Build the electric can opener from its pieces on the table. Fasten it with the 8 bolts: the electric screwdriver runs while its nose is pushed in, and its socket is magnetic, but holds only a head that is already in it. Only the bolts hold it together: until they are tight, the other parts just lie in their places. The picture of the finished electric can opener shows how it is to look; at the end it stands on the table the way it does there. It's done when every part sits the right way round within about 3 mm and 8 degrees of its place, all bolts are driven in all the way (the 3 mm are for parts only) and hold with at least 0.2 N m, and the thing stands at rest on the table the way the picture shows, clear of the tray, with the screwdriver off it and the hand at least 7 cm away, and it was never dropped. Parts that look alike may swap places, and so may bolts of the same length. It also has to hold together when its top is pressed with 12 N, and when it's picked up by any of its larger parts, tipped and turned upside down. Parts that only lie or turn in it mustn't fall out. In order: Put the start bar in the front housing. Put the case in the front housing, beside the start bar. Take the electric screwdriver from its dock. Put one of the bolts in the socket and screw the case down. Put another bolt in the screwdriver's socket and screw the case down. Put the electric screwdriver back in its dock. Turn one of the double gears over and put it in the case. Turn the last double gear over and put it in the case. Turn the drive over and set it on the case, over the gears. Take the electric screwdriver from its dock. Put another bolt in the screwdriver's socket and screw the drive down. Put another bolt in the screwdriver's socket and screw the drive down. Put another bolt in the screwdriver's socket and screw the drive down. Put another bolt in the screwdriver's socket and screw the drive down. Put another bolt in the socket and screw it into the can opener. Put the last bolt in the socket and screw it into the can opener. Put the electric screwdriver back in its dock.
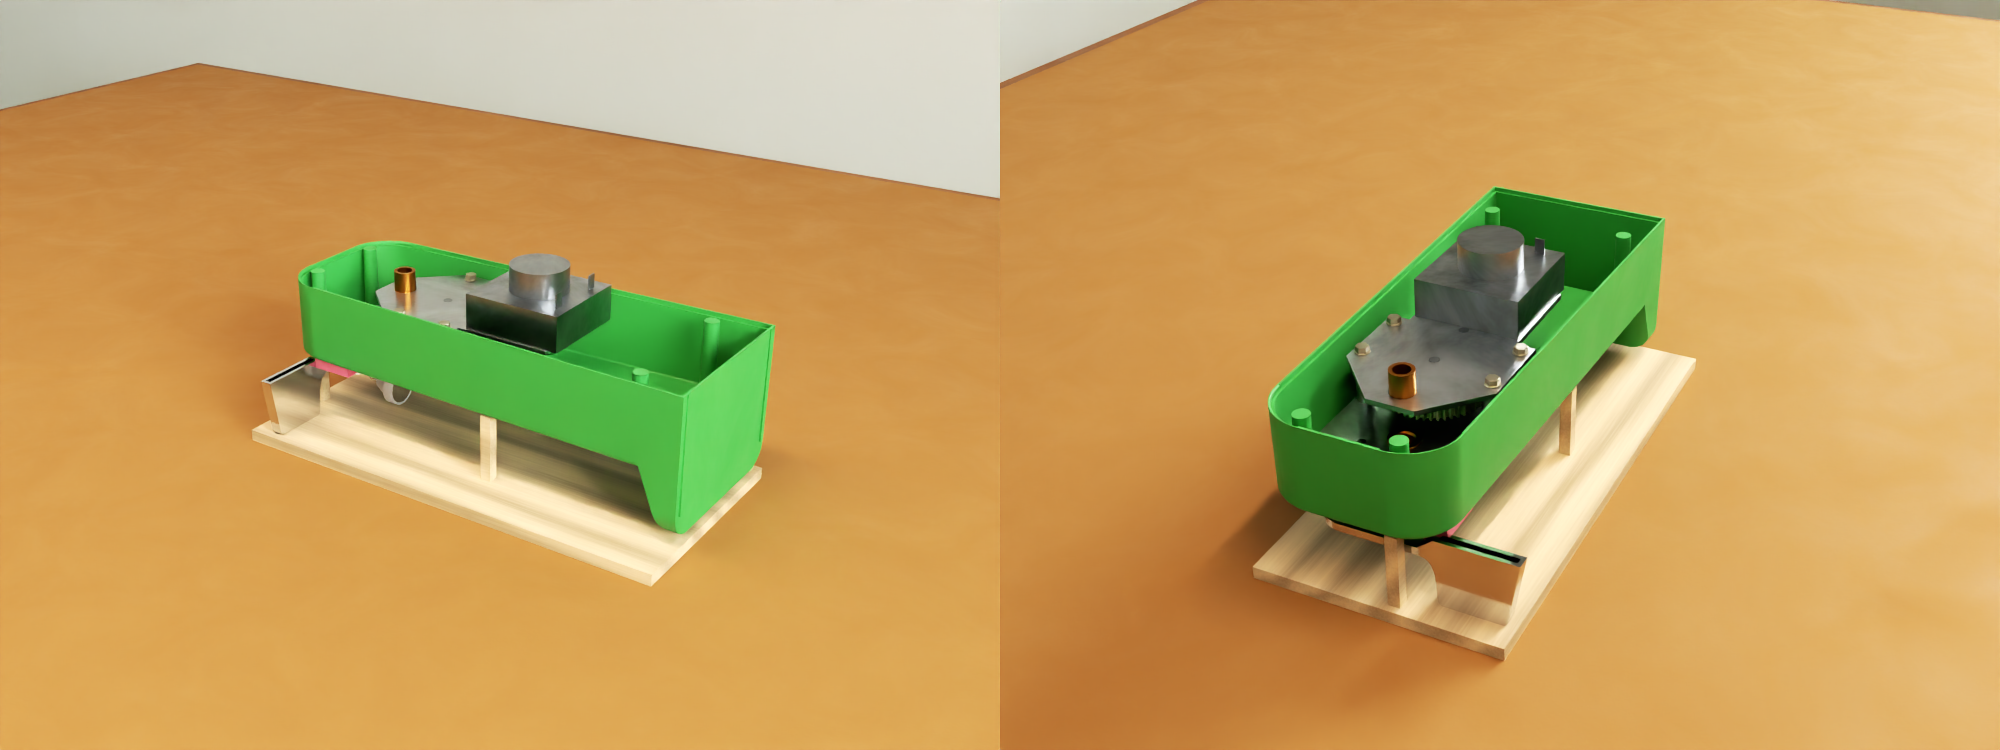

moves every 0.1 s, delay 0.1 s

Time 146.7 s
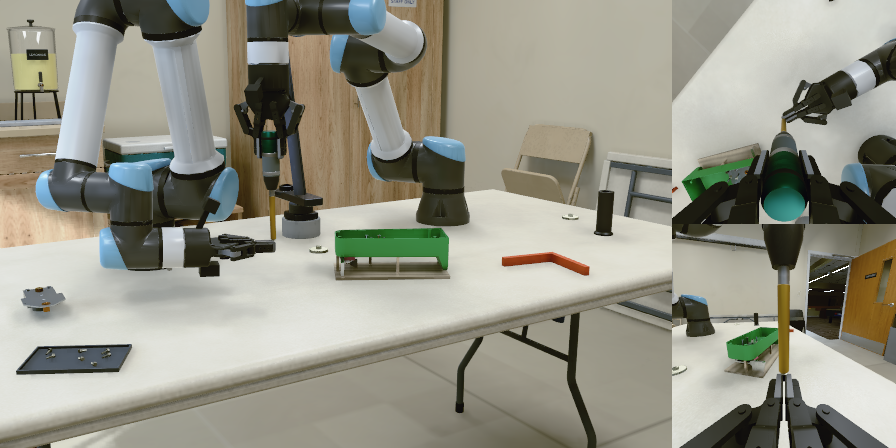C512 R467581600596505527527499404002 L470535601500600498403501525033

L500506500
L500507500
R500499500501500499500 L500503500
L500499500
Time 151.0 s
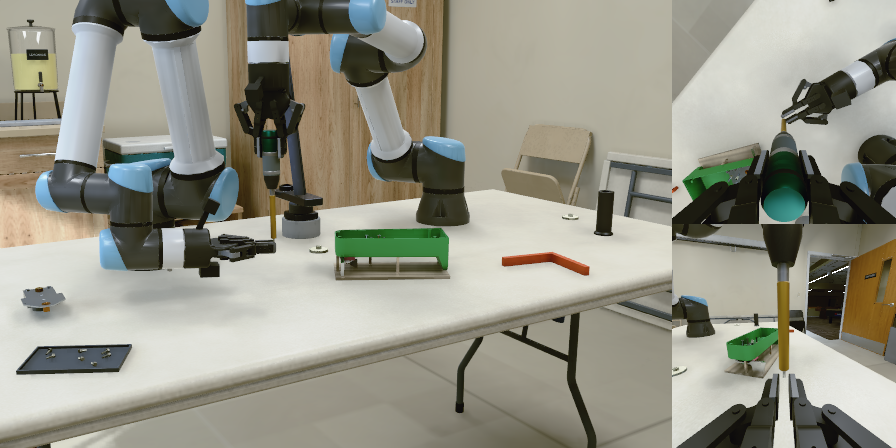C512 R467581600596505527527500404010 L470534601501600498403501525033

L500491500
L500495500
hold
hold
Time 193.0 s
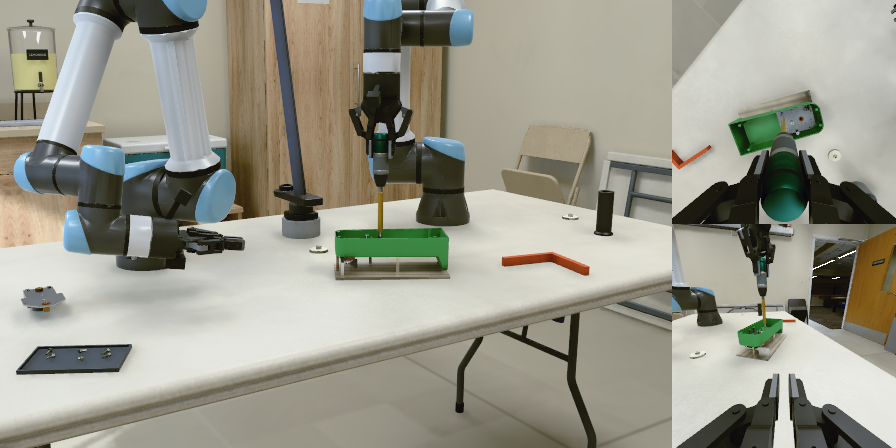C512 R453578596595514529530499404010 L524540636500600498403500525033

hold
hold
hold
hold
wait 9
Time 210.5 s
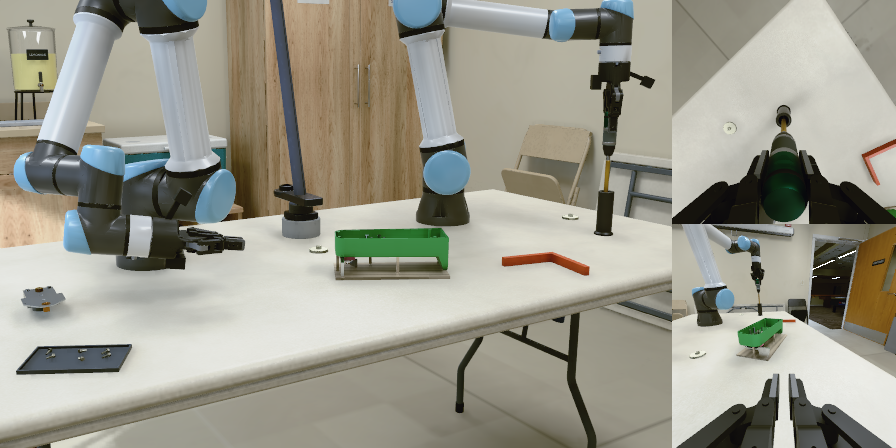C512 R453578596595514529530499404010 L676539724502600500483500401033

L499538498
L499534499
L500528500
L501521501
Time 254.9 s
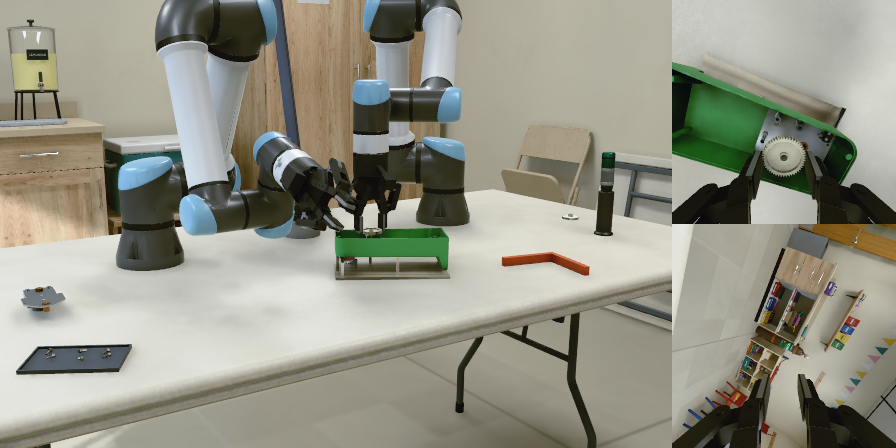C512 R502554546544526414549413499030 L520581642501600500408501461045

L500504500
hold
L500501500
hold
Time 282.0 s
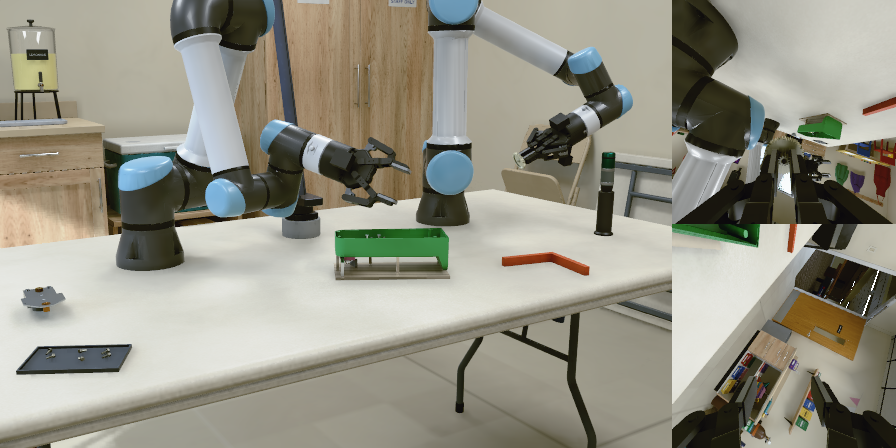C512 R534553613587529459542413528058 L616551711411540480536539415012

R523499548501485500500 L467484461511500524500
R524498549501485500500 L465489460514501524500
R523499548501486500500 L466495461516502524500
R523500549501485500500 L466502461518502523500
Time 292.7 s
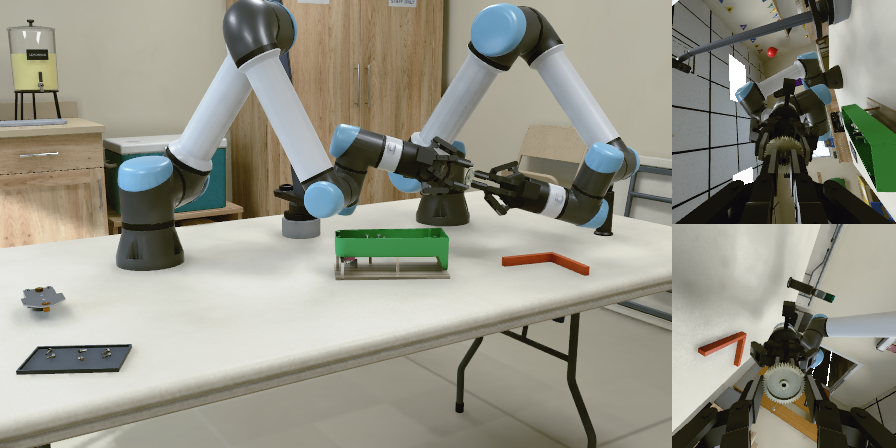C512 R574557666595529508523413543045 L580559667405471493474592469012

R500500500500500500490
R500500500500500500490
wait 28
L500500500500500500518
hold
hold
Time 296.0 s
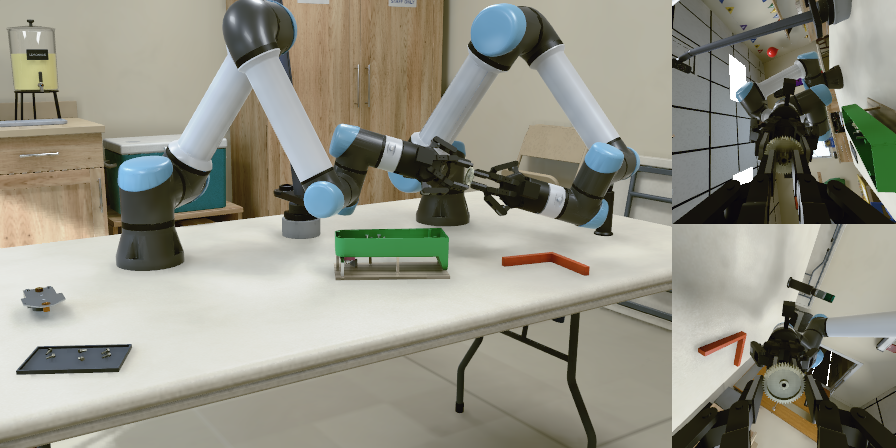C512 R574557666595529508523413543045 L580559667405471493474591469030

hold
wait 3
R492499499500500501500 L507502501
R481497497499501503500 L516504502
R472503490497503513500 L519506502
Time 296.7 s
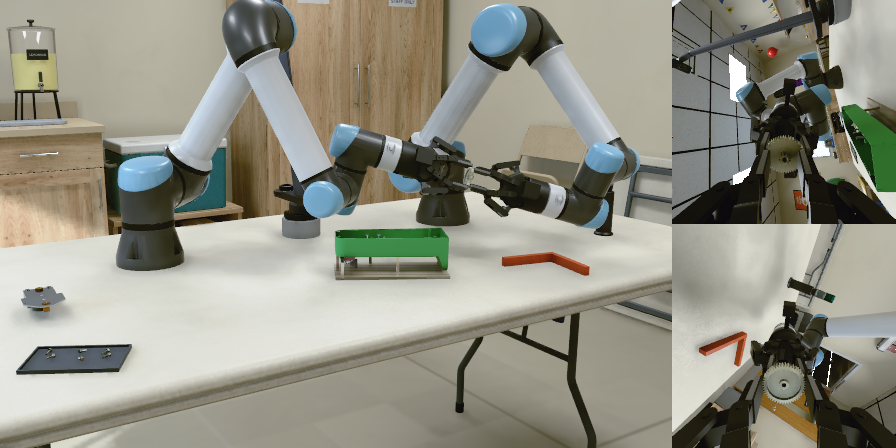C512 R571557665595530507524413543045 L583560667405471493474592469030

R467511481495504525500 L516505501
R463517477494503533500 L510503501
R461518477494502536500 L504501501
R459518478494500537500
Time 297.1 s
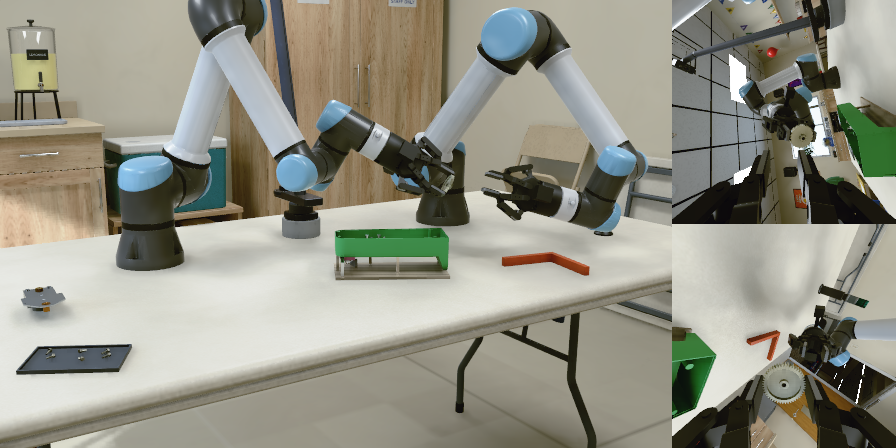C512 R557562657579561500554430547045 L588562668405471493474591469030

R458517479495498537500
R458515479496496537500
R460514480498494536500
R462514482500493534500
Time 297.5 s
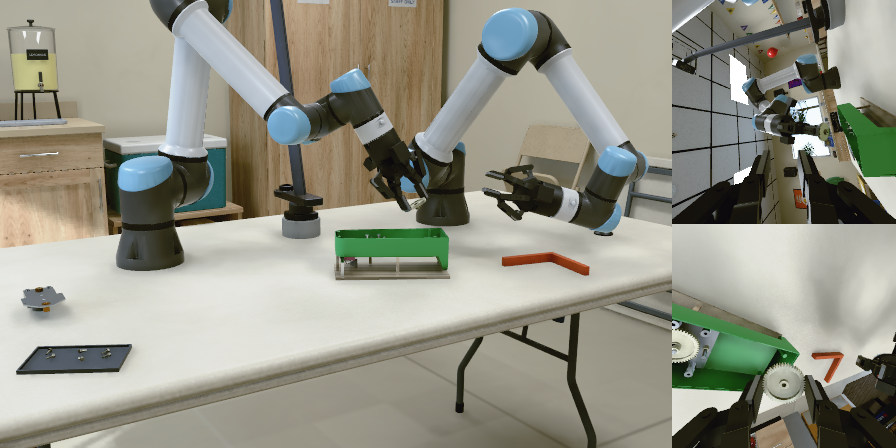C512 R539569648538593498578469554045 L588562668405471493474591469030

R466515483501492531500
R477517488501494522500
R490517493501497511500
R498512497500499504500
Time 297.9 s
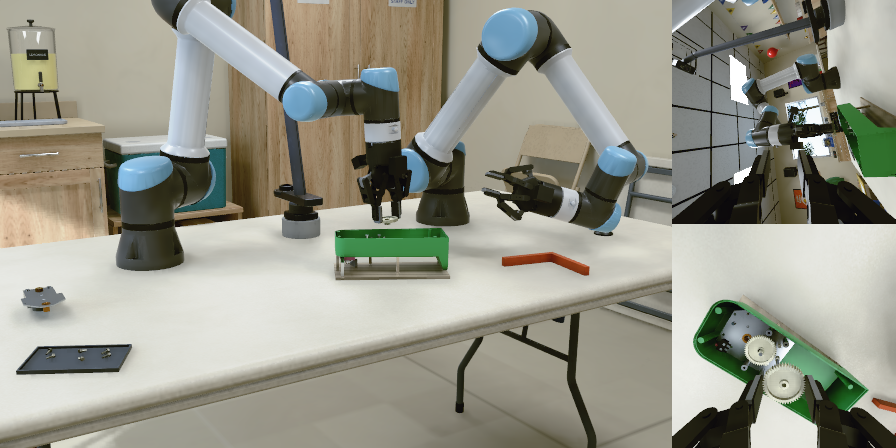C512 R527576642501600501578499562045 L588562668405471493474591469030

hold
R501501500
hold
hold
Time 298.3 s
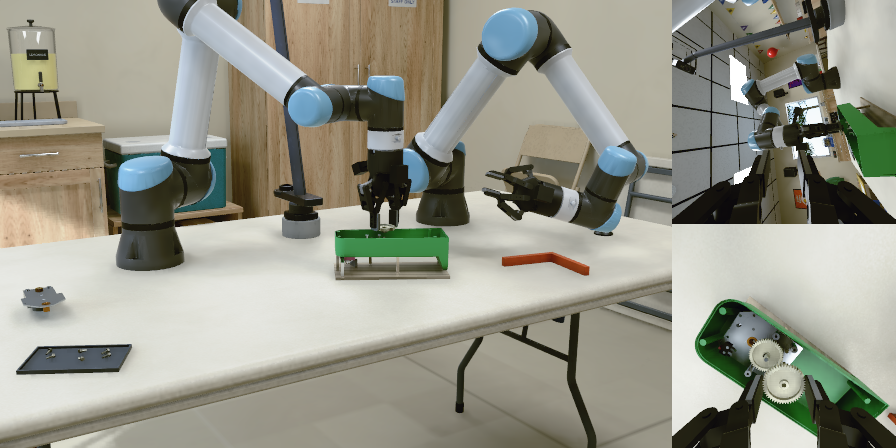C512 R527579641499600501578500562045 L588562668405471493474591469030

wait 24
R500501500500499500500
R500503501500497500500
R500504501499496500500
R500504500499496500500
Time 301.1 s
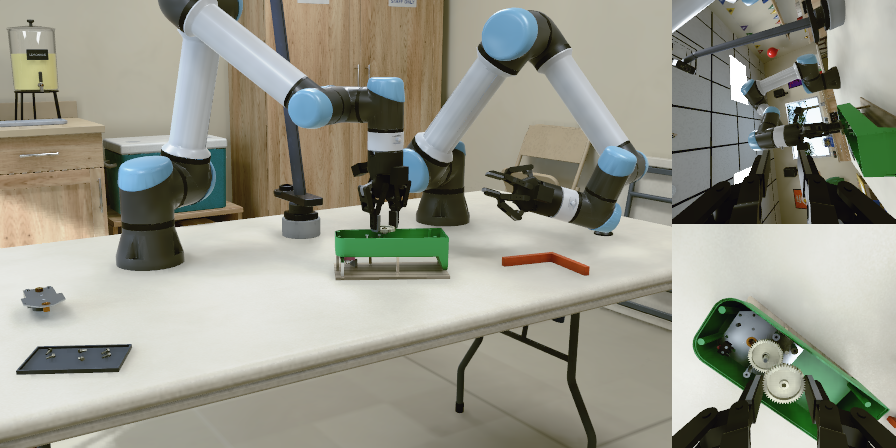C512 R527580641499600500576500565045 L588562668405471493474591469030

R500504500499497500500
R500504500
R500503500
hold
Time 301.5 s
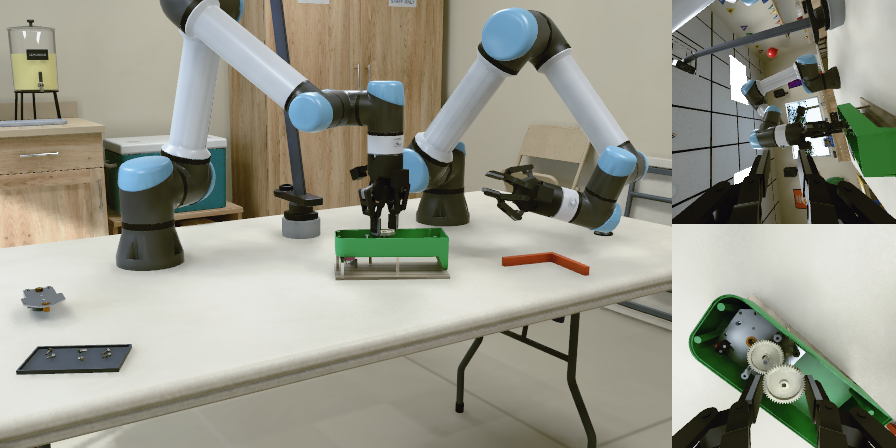C512 R527581641499600499574501567045 L588562668405471493474591469030

R500501500
R500501501
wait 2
R499501500
R499501499
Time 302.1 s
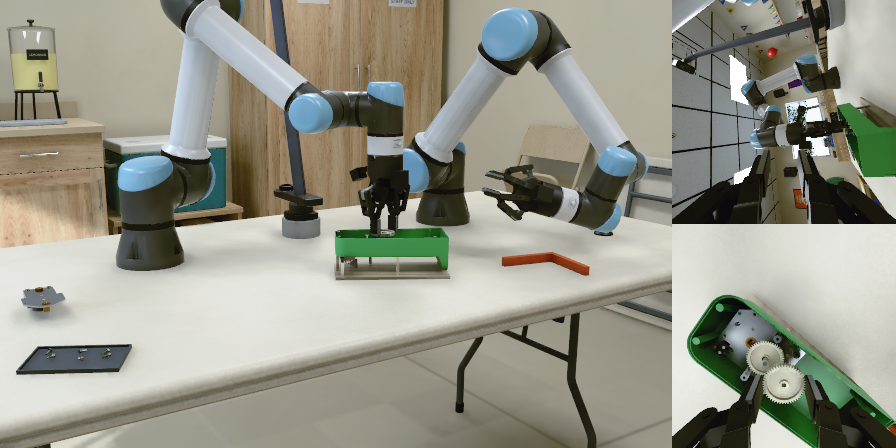C512 R527582641499600499574501567045 L588562668405471493474591469030

R500500499
R501500499
hold
R501500500
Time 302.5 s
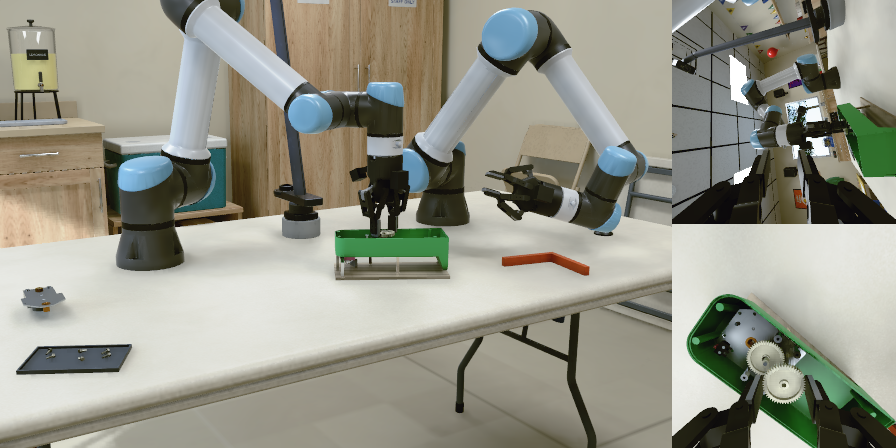C512 R527582641499600500574501567045 L588562668405471493474591469030

R501500501
hold
R500502501
R500503500
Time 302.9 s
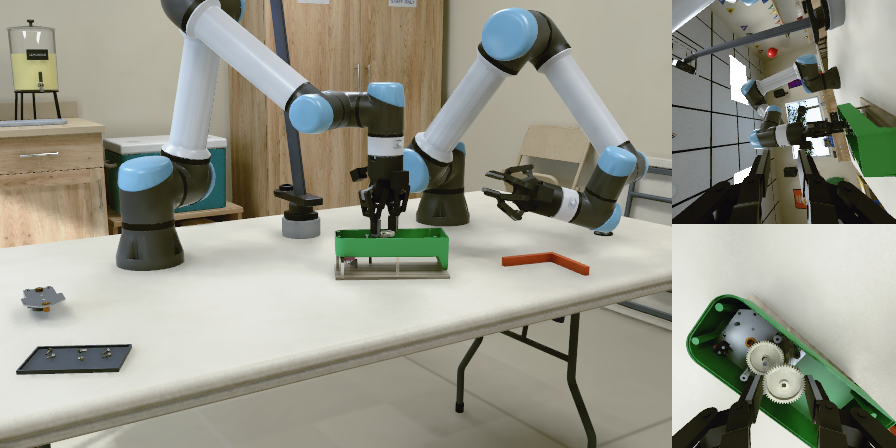C512 R527582641499600499574501567045 L588562668405471493474591469030

R500504500
R500503500
R500502500
R500502499
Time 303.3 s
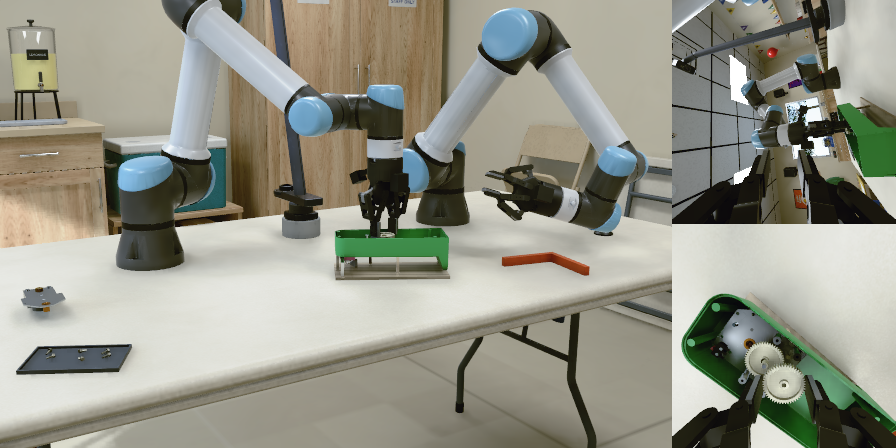C512 R527583641499600499574501567045 L588562668405471493474591469030

hold
R501500500
R502500500
hold
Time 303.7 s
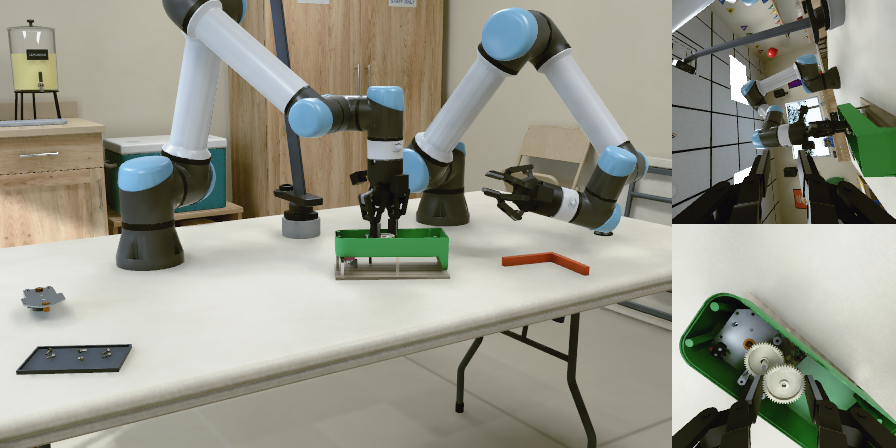C512 R527584641499600499574501567045 L588562668405471493474591469030

R501501500
R501501501
R500502501
R499502501
hold
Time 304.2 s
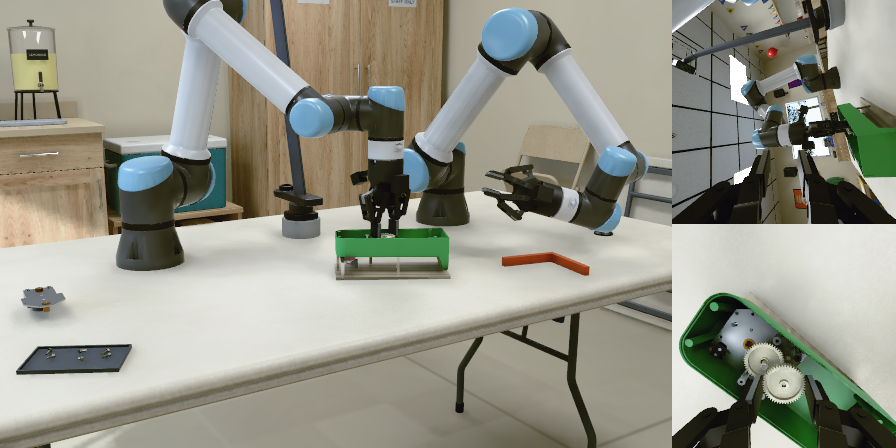C512 R527584641499600499574501567045 L588562668405471493474591469030

R499501499
R500502499
R500502500
R500502500500500500500
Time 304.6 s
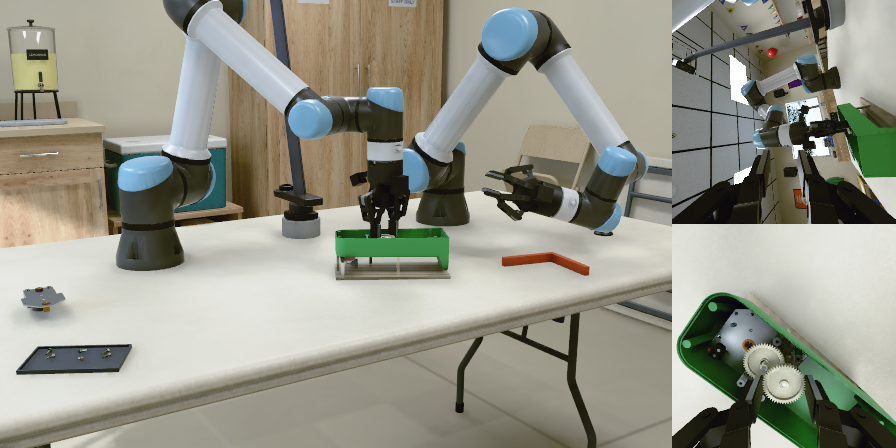C512 R527585641499600499574501567045 L588562668405471493474591469030

R500502500
hold
hold
hold
R500501500
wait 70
R500501500500500500515
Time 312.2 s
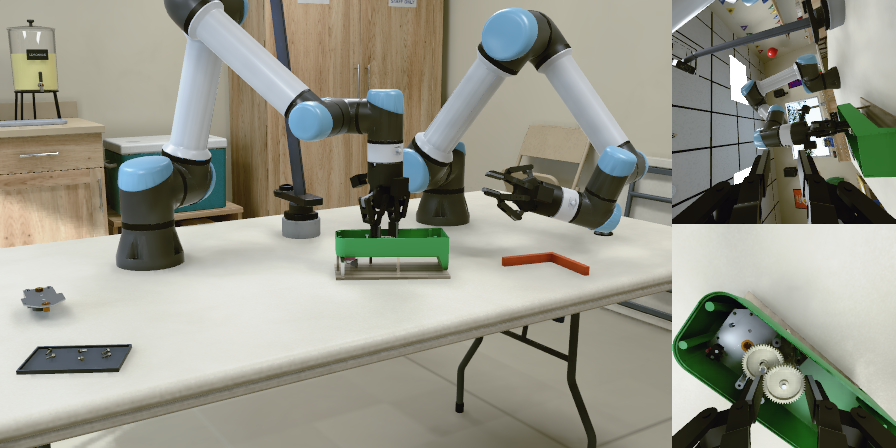C512 R527585641500600499574501567045 L588562668405471493474591469030

R500501500500500500508
hold
hold
hold
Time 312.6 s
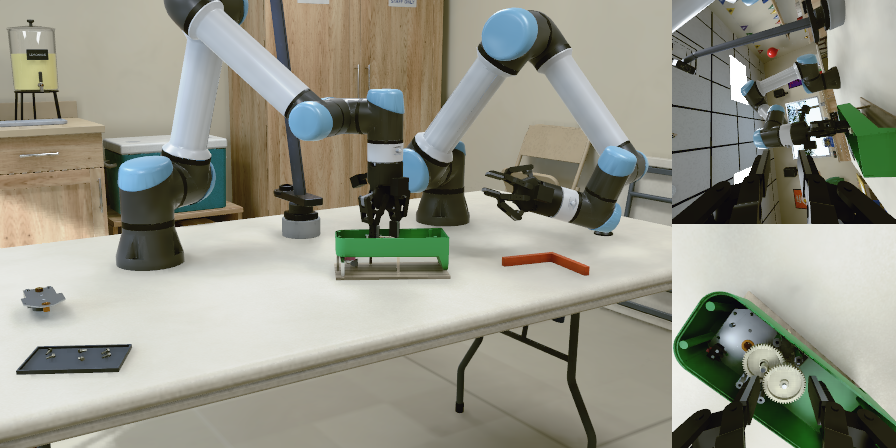C512 R527586641499600499574501567053 L588562668405471493474591469030

hold
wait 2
R500497500
R500491500
R500484500
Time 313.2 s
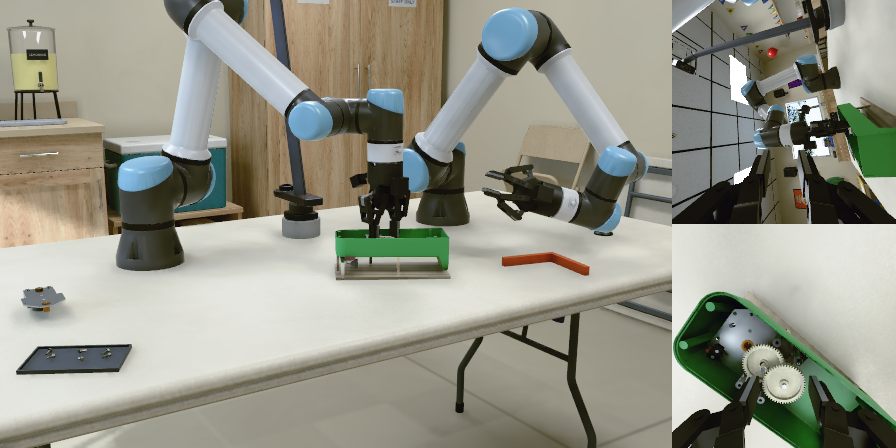C512 R527584641500600499574501567053 L588562668405471493474591469030

R500479501
R492478498
R476481491500501500500
R461489486500502500500
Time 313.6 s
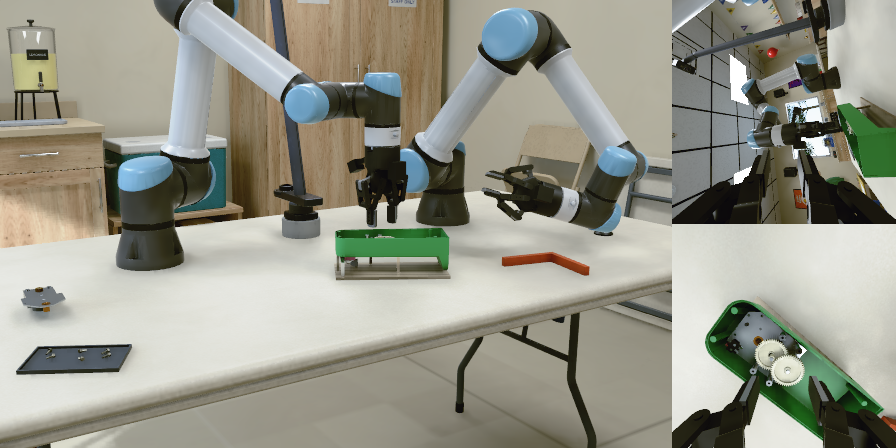C512 R522575640500600499575501567053 L588562668405471493474591469030

R453497485501502501500
R450503484501502501500
R450504483500502501500
R450504483499502501500
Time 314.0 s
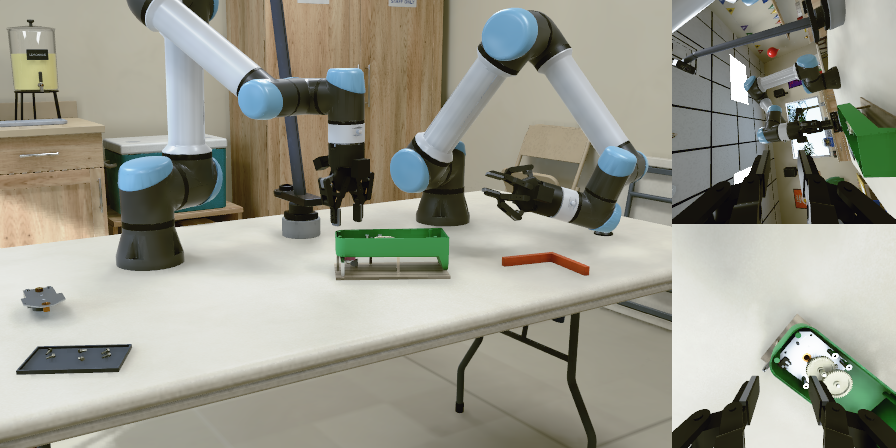C512 R501575632500600500577500564053 L588562668405471493474591469030

R450505484499502501500
R451505484500502501500
R450504483500503501500
R449504483
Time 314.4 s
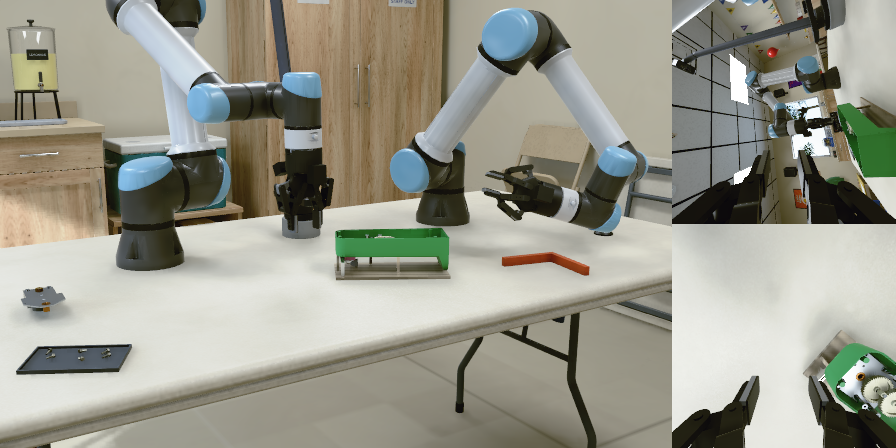C512 R480577625501600500579499562053 L588562668405471493474591469030

R449505483499502501500
R448505482499502501500
R449505482500502502500
R450504482500503502515
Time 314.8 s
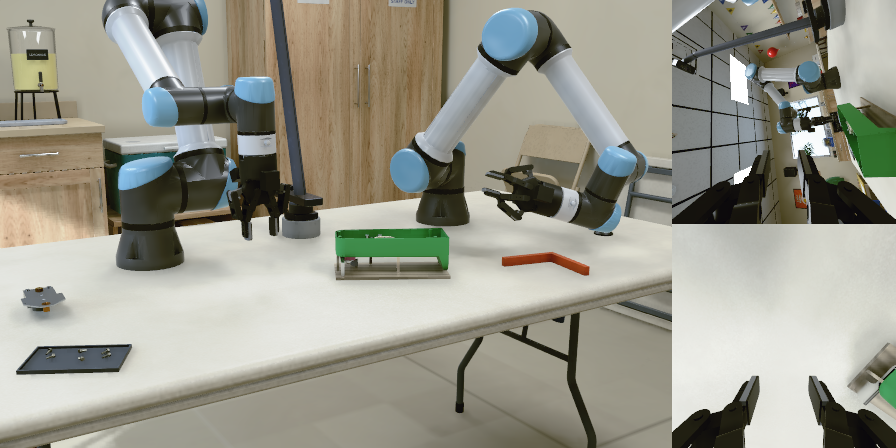C512 R457579617501600500580499559053 L588562668405471493474591469030

R450503482
R451502482500502501500
R451503482500503501500
R451503483
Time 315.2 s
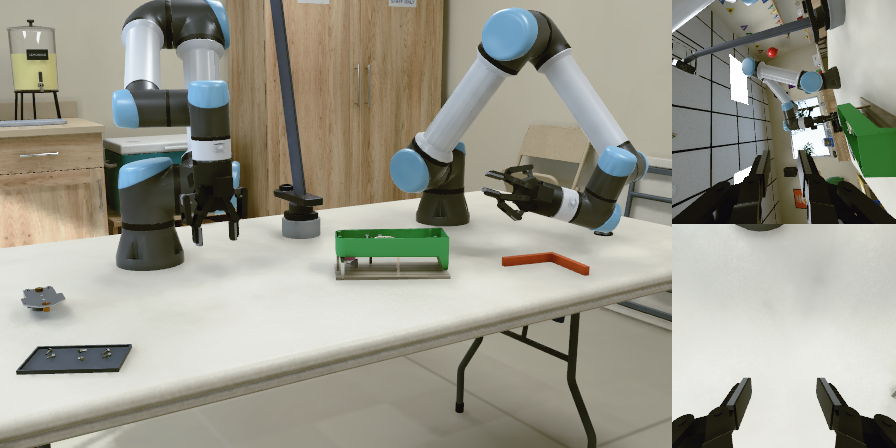C512 R436580609501600500583499556068 L588562668405471493474591469030

R450504483500502502500
R449504482499503502500
R448505482
R449504483500502501500
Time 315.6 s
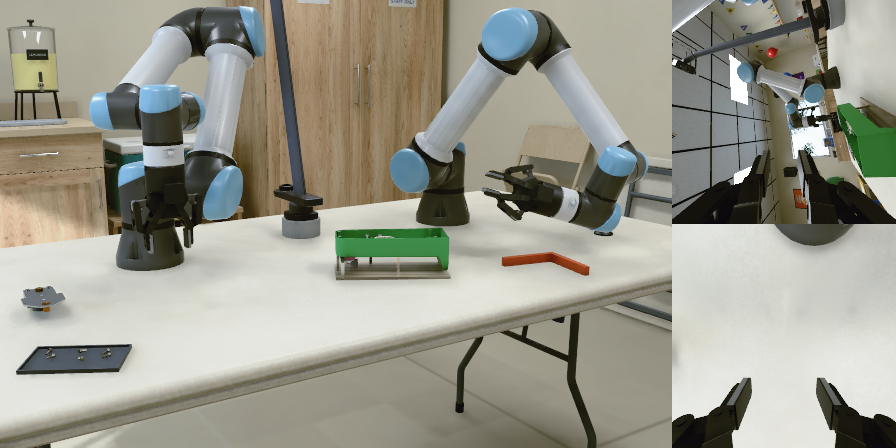C512 R414582602500600500584500554068 L588562668405471493474592469030

R448503483500502501500
R448502483500502501500
R449502483500503502500
R450502483
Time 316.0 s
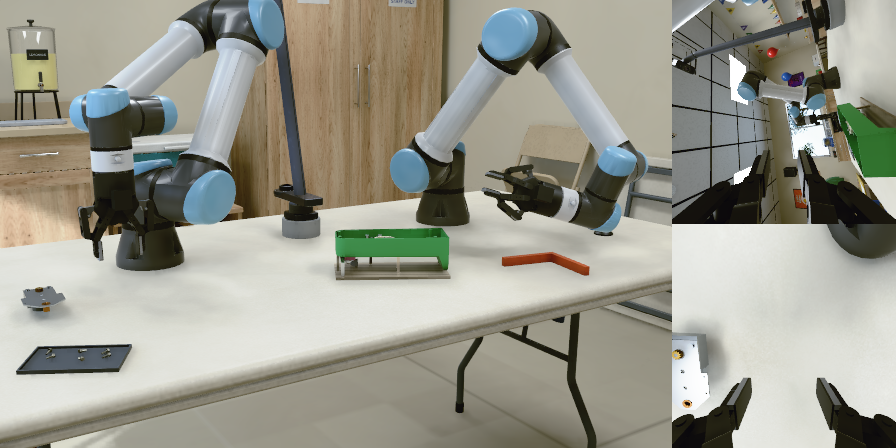C512 R392583595500600501586499550068 L588562668405471493474592469030

R449502482499502501500
R450502482499502501500
R453502484500502501500
R460502486500502501500
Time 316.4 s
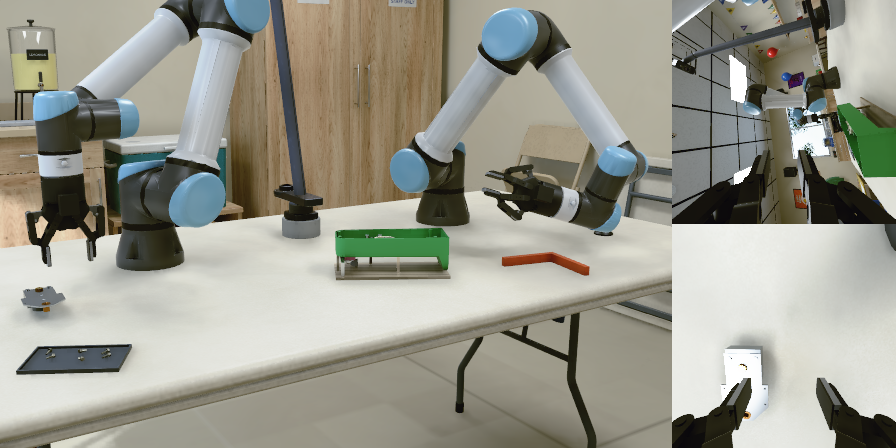C512 R371584587501600501588499548068 L588562668405471493474591469030

R470502490
R480502493
R491501497
R497500499500501501500
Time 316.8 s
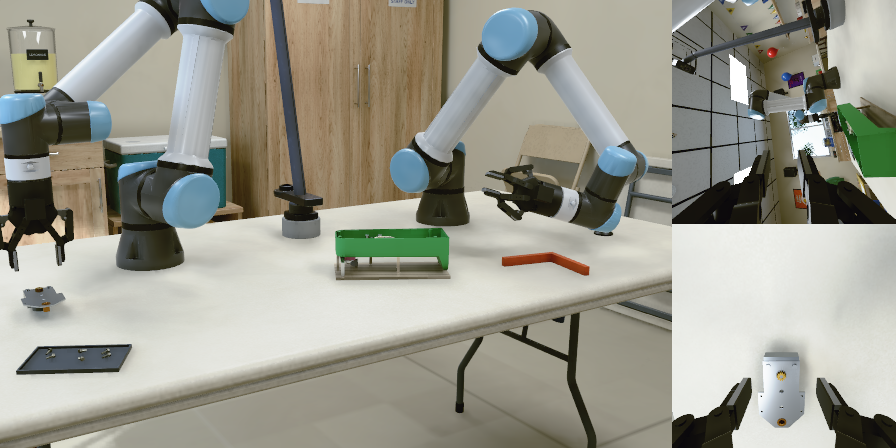C512 R363584584500600501588499547068 L588562668405471493474591469030

hold
hold
hold
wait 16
R501502499
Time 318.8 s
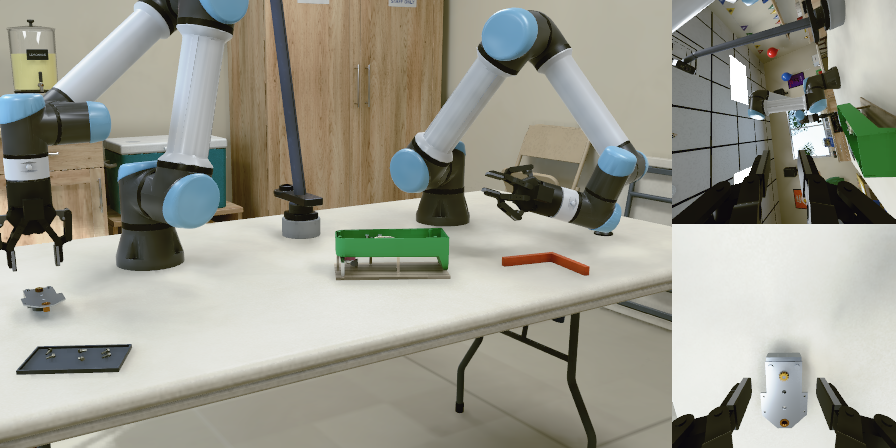C512 R362584584500600501589500546068 L588562668405471493474591469030

R502509497
R503516495500499500500
R503520496
R502519497
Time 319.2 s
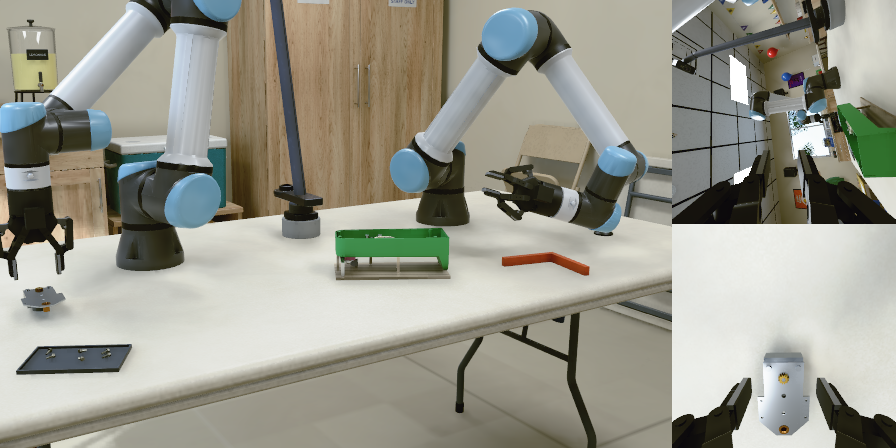C512 R363590582500600501588500547068 L588562668405471493474591469030

R501516499
R500511499
hold
R500501500500500500460
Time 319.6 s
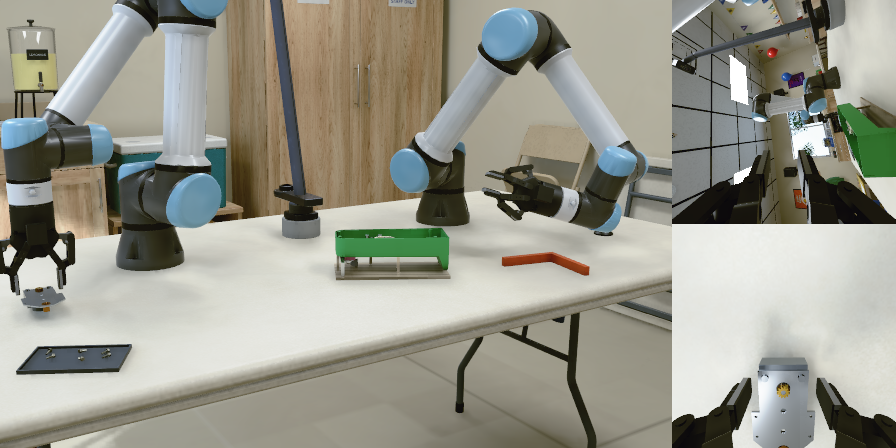C512 R364595582500600501588500547068 L588562668405471493474591469030

R500500501500500500460
R500500500500500500460
R500501500500500500460
R500501500500500500490
R500501500500500500490
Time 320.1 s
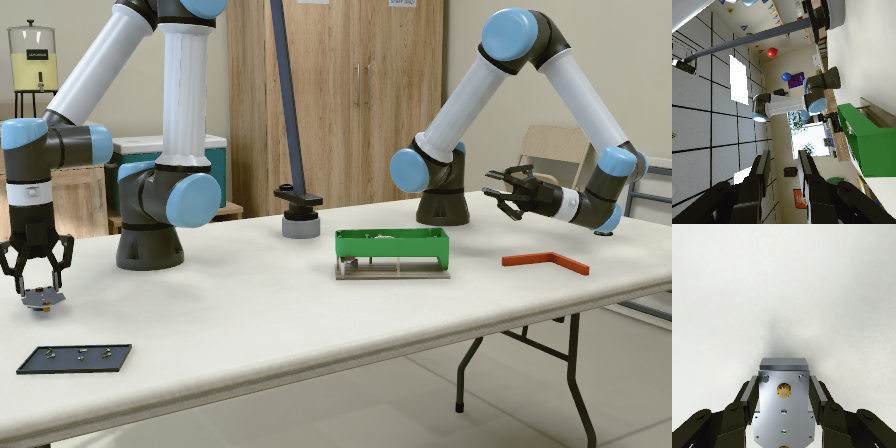C512 R363595582500600501588500547051 L588562668405471493474591469030

R500501500500500500490
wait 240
R501493500
R503482500501501499500
R516473503504508494500 L495500498498503497500
R533475509509515487500 L487499496495507492500
